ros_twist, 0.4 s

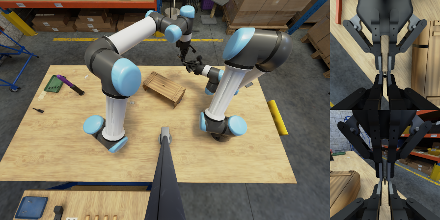R 544 -155 193, 57 81 -16, 82 -58 0, 11. L 562 -129 226, -5 -7 -100, -82 58 0, 6. Camera -103 0 839, 38 0 -93, 1 -100 0

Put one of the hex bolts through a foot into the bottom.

right_twist: {linear: {x: -0.030, y: -0.085, z: -0.008}, angular: {x: 0.00, y: 0.20, z: -0.04}}
right_gripper: {position: 0.011}
left_twist: {linear: {x: -0.009, y: 0.043, z: 0.028}, angular: {x: 0.00, y: 0.00, z: 0.00}}
left_gripper: {position: 0.000}
